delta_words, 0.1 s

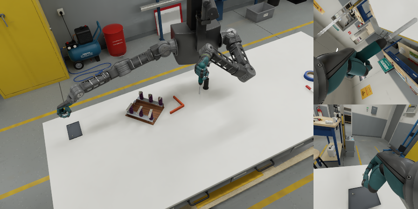R -729 1174 1067, -10 91 -39, -99 -6 11, 0, tips 18 39 106, 19 51 108, 6 44 66, -10 41 59. L 213 861 1028, 37 3 -93, 93 -2 37, 0, tips 36 -63 103, 20 -36 70, 5 -35 69, -9 -32 63. Base. Camera 1340, -6 71 70, 100 8 0

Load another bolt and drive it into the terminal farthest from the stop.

R right 2 up 36 away 1 tipnear 1 tipleft 1 open 1t501504498i500497498m500500500r500500500 L up 37 tipaway 0t499498499i501491488m500489490r499491491
